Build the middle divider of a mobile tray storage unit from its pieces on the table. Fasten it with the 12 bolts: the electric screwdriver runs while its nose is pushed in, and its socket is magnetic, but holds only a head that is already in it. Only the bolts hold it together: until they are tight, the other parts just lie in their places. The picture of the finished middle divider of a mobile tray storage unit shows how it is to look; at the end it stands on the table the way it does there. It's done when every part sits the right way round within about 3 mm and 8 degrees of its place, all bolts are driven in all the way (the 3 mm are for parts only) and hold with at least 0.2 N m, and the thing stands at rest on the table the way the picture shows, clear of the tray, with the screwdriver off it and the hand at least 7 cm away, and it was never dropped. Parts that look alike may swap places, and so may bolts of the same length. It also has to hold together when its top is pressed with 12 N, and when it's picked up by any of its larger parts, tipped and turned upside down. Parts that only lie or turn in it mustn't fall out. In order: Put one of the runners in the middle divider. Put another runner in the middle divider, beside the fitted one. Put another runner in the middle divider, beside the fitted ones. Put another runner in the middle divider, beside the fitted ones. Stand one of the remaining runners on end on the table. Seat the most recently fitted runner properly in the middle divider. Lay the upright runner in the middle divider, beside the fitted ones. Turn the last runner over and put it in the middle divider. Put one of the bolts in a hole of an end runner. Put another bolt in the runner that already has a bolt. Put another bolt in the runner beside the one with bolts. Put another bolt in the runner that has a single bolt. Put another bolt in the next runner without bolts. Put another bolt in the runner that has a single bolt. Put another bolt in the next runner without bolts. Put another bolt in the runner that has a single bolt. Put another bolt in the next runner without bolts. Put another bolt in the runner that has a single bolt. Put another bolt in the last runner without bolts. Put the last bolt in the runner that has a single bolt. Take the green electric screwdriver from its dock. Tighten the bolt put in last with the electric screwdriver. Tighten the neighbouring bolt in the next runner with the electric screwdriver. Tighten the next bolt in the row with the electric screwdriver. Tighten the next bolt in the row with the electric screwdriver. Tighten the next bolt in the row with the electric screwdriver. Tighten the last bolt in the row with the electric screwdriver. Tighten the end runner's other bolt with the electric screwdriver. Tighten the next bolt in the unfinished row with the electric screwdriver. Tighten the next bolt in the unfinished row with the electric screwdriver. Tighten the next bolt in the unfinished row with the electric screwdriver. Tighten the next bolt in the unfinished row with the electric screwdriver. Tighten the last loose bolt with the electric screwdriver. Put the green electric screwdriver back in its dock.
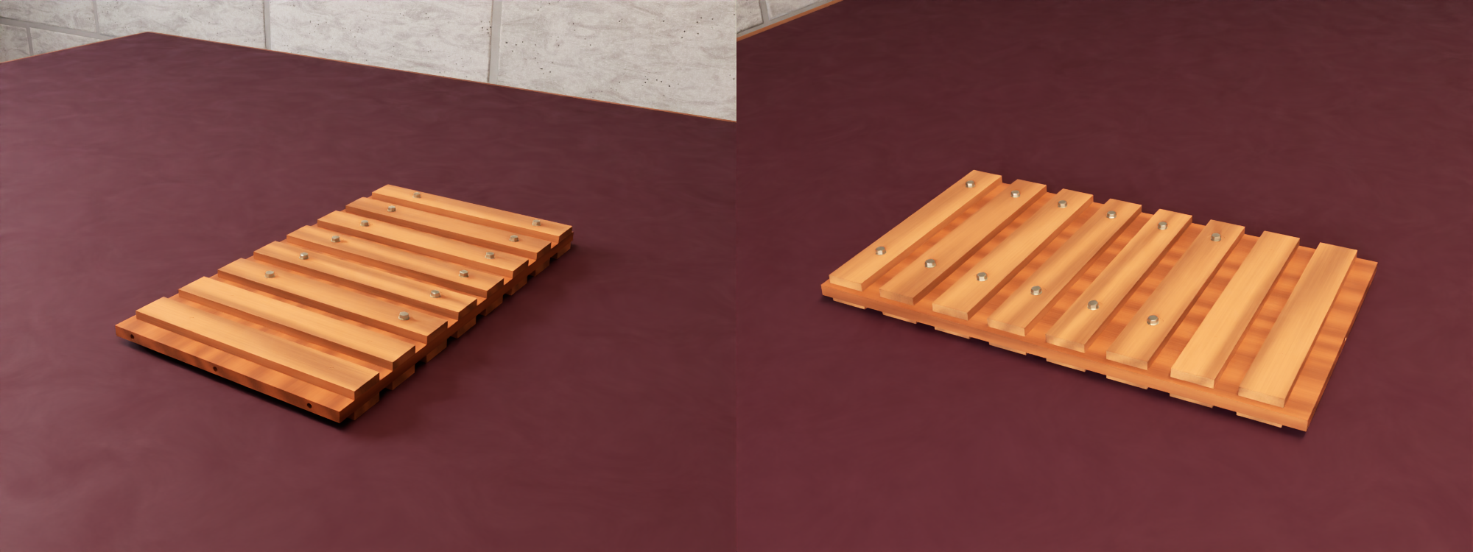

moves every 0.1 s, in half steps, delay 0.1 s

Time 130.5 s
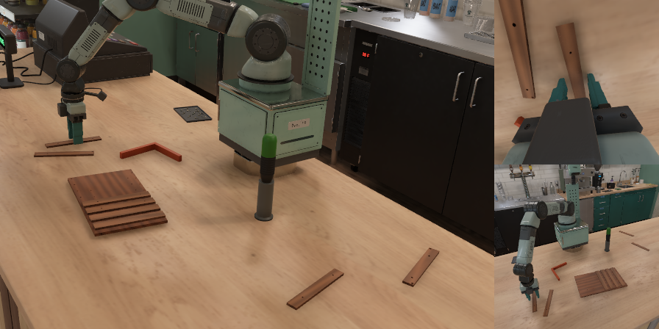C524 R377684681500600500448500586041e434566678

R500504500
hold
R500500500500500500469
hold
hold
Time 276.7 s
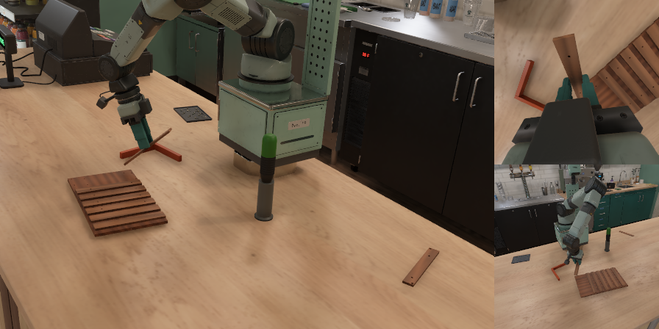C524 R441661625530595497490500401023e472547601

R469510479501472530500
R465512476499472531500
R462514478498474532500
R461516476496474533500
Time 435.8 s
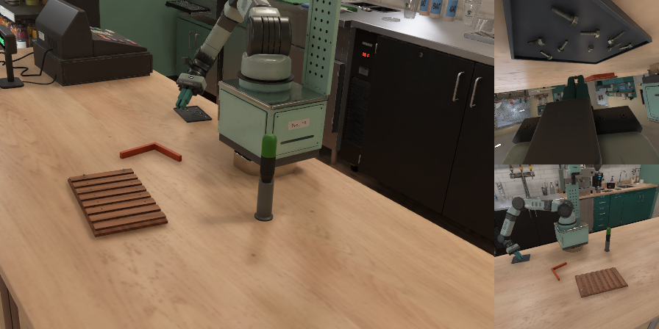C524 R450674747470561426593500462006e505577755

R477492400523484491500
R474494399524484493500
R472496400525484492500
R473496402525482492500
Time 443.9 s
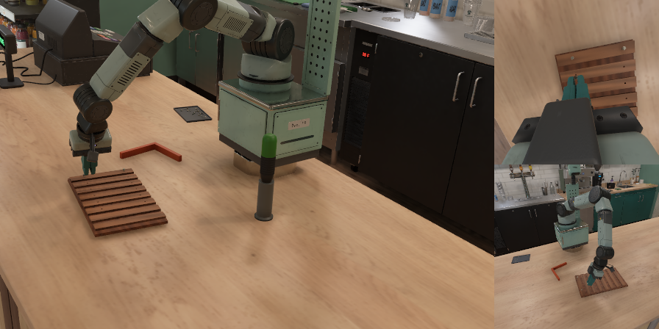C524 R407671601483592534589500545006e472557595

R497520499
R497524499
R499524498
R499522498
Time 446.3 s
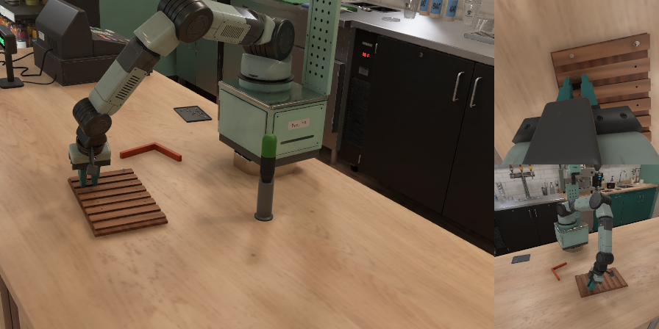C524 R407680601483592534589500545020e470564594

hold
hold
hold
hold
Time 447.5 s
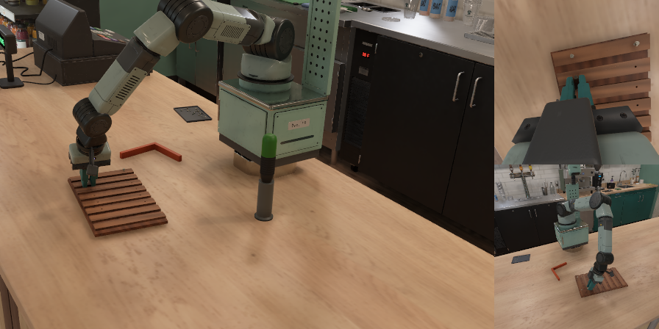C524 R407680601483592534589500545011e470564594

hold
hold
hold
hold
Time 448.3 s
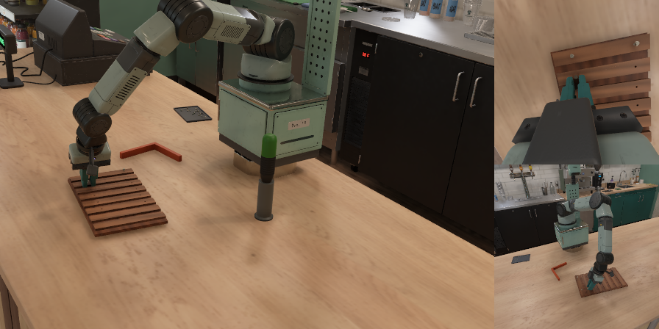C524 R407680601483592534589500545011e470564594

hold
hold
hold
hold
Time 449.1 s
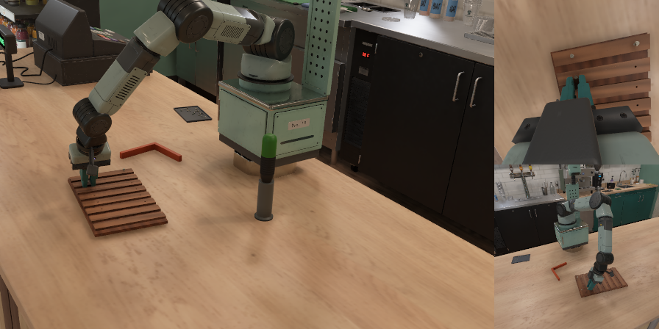C524 R407680601483592534589500545011e470564594

hold
hold
hold
hold
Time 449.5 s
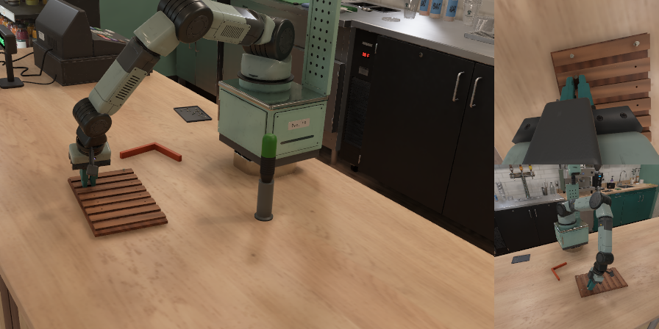C524 R407680601483592534589500545011e470564594

hold
hold
hold
hold
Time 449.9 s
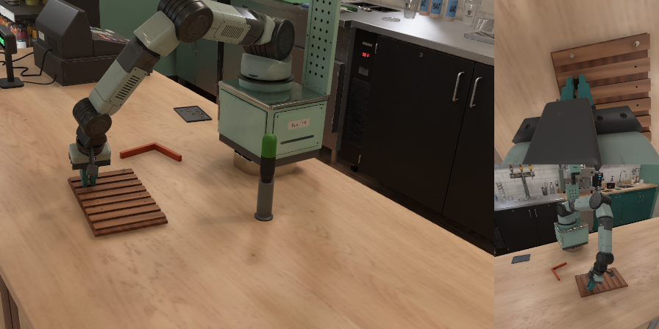C524 R407680601483592534589500545011e470564594

hold
hold
hold
hold
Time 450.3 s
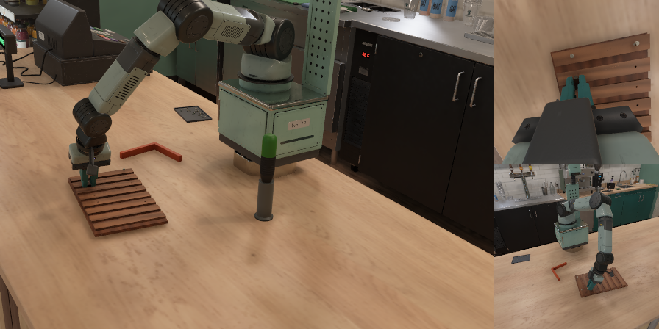C524 R407680601483592534589500545011e470564594

hold
hold
hold
hold
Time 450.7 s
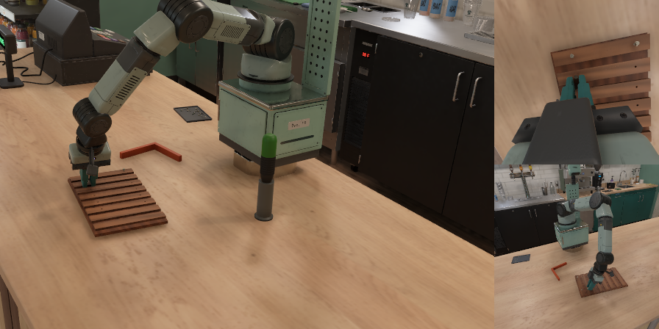C524 R407680601483592534589500545011e470564594

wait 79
R500498500
R500494500
R500488504
R502480511499496498500
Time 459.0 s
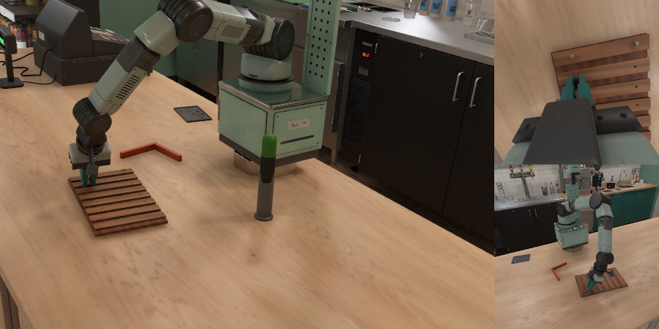C524 R407679601483592534589500545011e470564594

R506476522495494496500
R509478539490488494500
R512484560486484492500
R518492579481478488500
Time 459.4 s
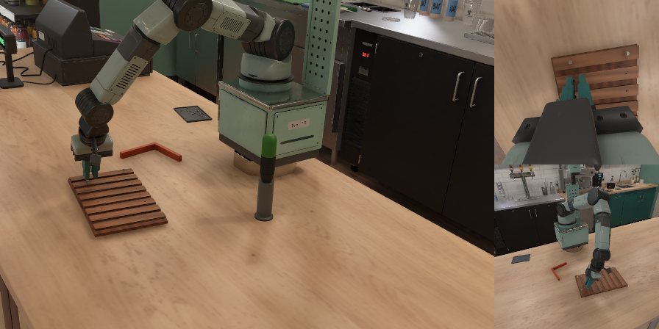C524 R408675605483594530587500549011e469557598

R524498593478474485500
R526500601476472482500
R528502600477472481500
R526500605479472480500
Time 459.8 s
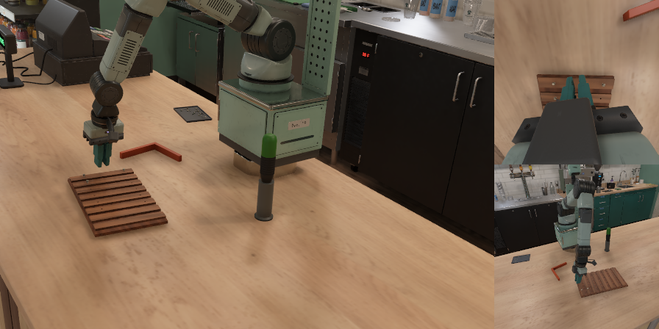C524 R412674623489598513577500563011e456544619

R527500602481472479500
R527498607481472476500
R530498603481472476500
R531500605484472477500
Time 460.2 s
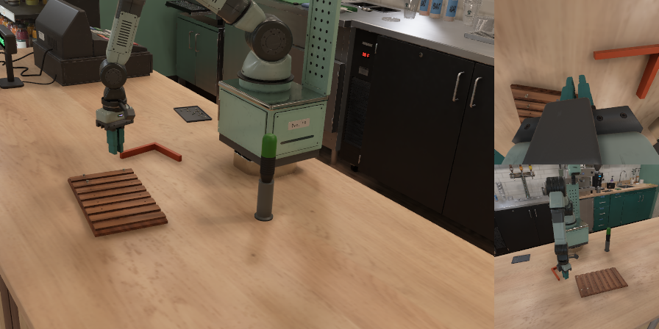C524 R418674644502600498563500578011e446539653

R534500610483472475500e497518645
R531500609485472474500
R528498608488472475500
R529500610488472472500
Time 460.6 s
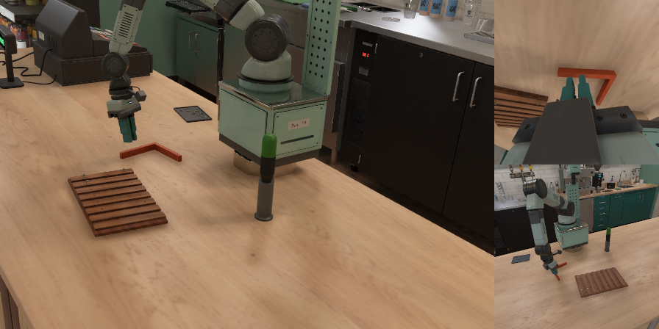C524 R424674666520597489546500589011e445542681

R528500608490472471503
R528498608493472472500
R529494610493472472496e505538557
R530496612495472471500
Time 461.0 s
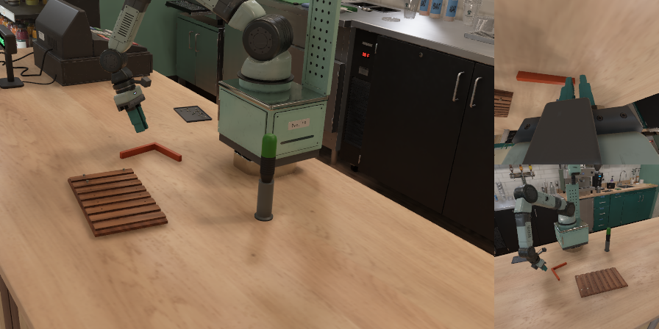C524 R430673688540591488527500596014e446549697

R529498610496472472500
R528498611497470471500
R527498618499470470500
R525500615502472471500
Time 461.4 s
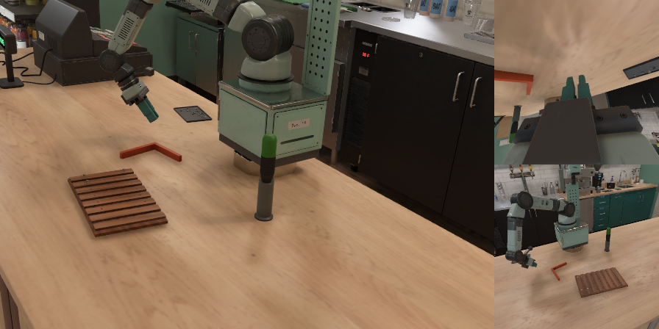C524 R436672711559580495507501600010e446558706

R525502615503472473500
R524502613504472472500
R525504615506470471500e494562517
R524506609507472473500
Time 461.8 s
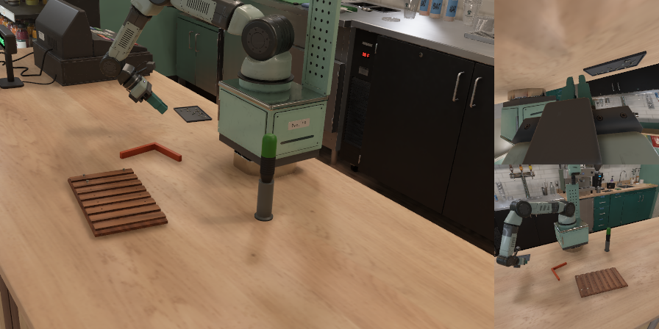C524 R441672735574567509487500599010e444569711

R524510604507472475500
R519514584507476480500
R515514565506482483500
R507512540506488490500
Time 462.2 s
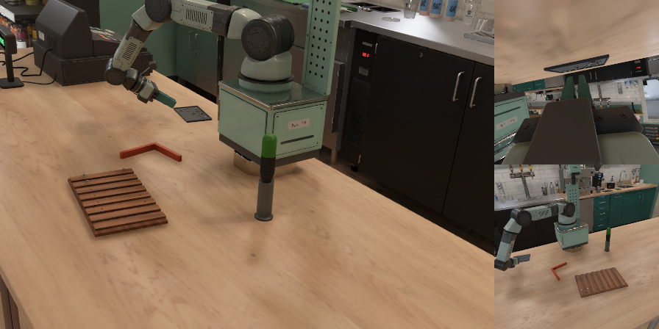C524 R446674756582552526470501595010e444582714

R502510524
R498506508502496499500
hold
hold
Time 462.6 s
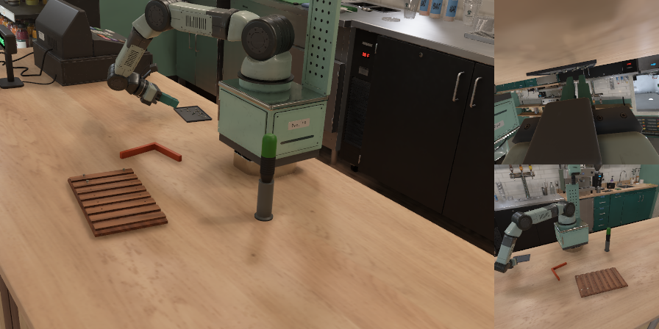C524 R447676762582547531465500593010e443587714

hold
R500500500
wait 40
R504500502
R507502505
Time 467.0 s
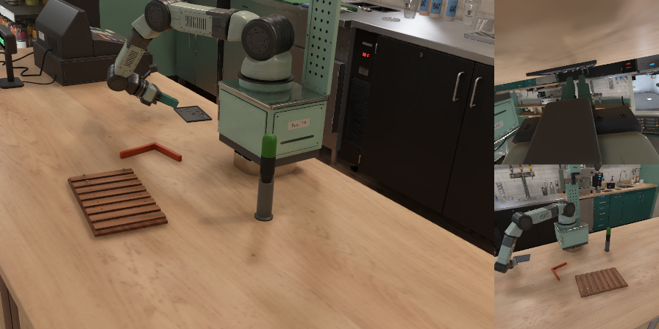C524 R447676762582547532464500593010e443587714

R517504509
R527504510500498500500
R534504515
R539506515500498500500
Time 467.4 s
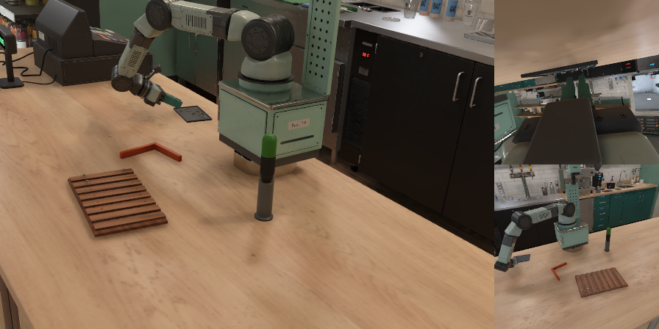C524 R451677764582547533463500593010e444586715

R535510512
R527512510
R518512508
R512510505
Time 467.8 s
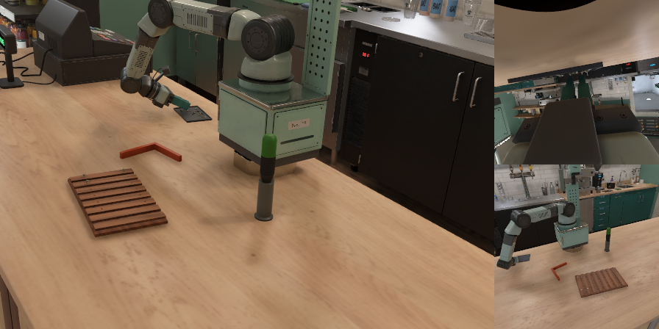C524 R457679766582547533463500593010e445584717

R506510503
R502508503
R499506503
R500504500
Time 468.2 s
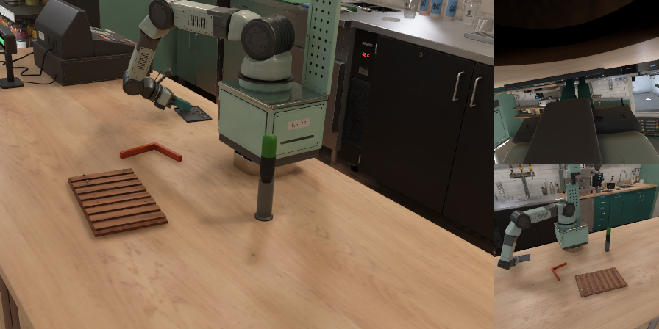C524 R459681767582547533463500593010e446586717

hold
hold
R500502500500498500490
hold
hold
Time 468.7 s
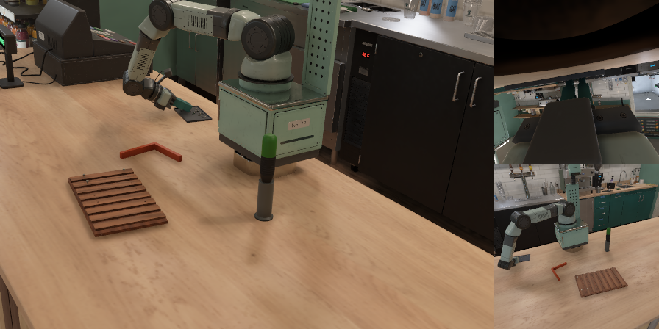C524 R459681767582547533462500593010e446586717

hold
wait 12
R500500500
R500494500
R500486496499502503500
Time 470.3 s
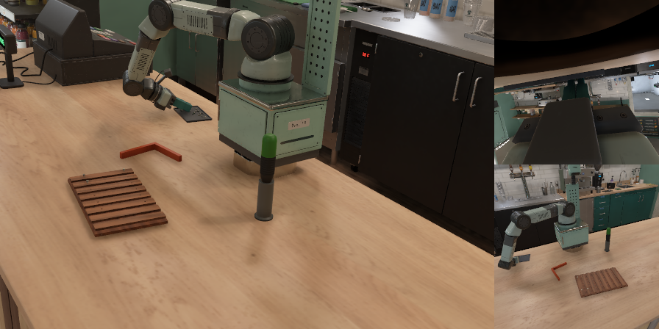C524 R459681767582547534462500592006e445586717

R497478488499504503500
R495472475497508506500e506460503
R494472455494512510500
R493474432496518516500
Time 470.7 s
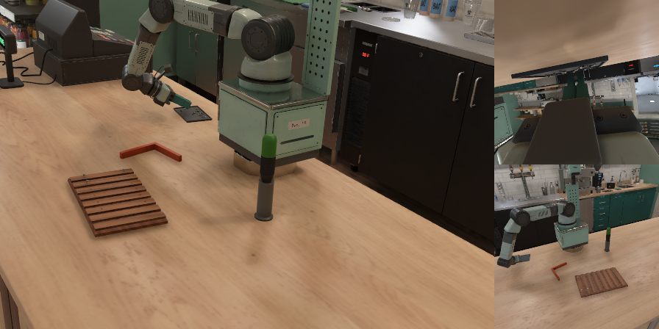C524 R458676764581550530465500594006e446581717

R490482411494524522500
R486488400493528525500
R483492392493530525500
R482494390495530526500
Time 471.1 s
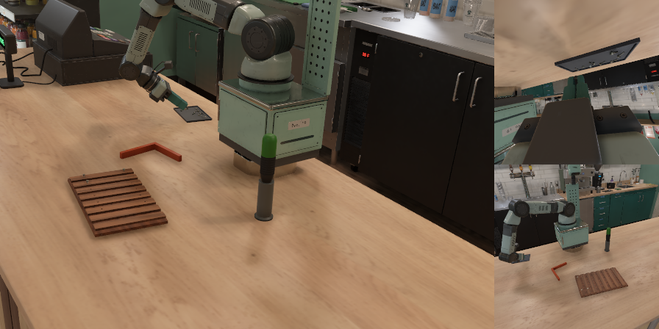C524 R456673745576563515481499598006e448567715

R481496388496530528500e518442492
R484498393497530527500
R482500393500530528500
R480502394500530528500
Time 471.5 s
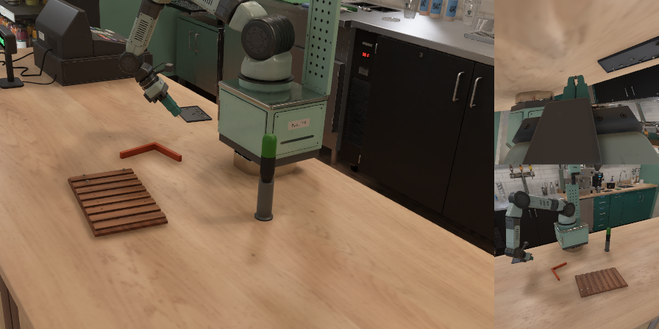C524 R452672723564577499502499600006e450556713

R478502390502530527500
R478502390503530529500
R480502394504528528500
R482504393506530526500
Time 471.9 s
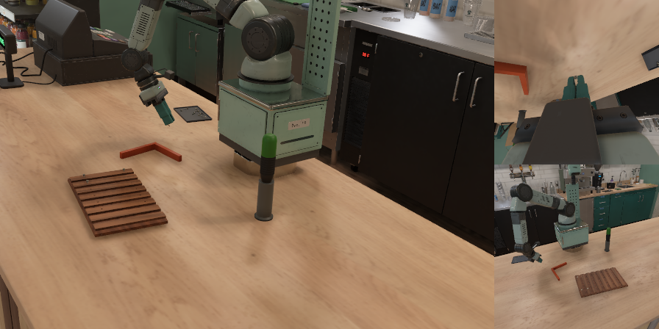C524 R448673701546588489523500597006e451547707

R481504395508530525500
R478500395509530527500
R481496395511528526500
R483494394512528525500
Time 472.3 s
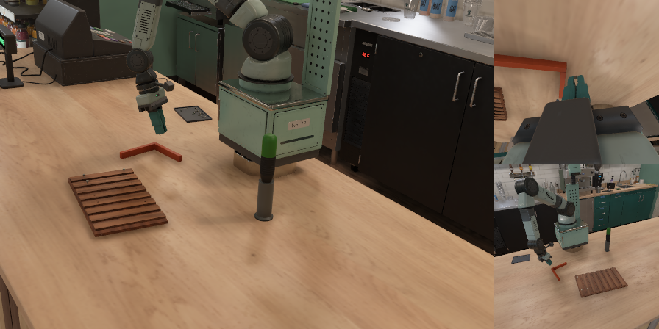C524 R444673679527595488542500591006e450540695

R482494397513530522500
R480494398513530522500
R477494397515528521500
R478494402518528522500
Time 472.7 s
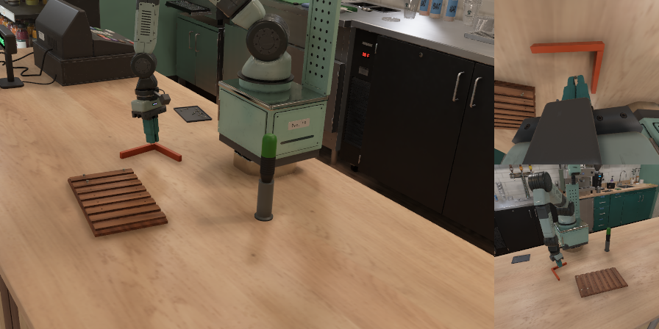C524 R440672658509599493560500580006e449534672

R478492399519528521500
R480490403519528521500
R481492404520528518500
R482494406522528517500
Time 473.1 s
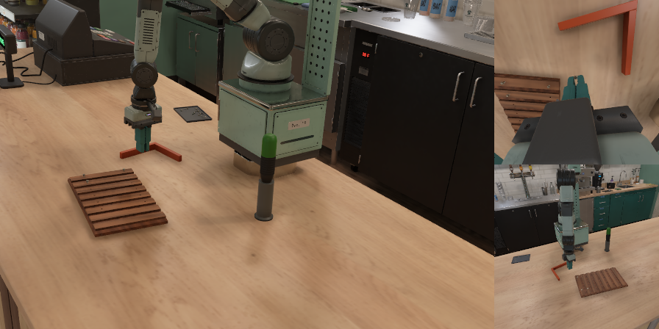C524 R436670638494600506575500566006e455532638

R482496406522528515500
R485496414520524514500
R490502427518520511500e580546395
R493506448514514508500
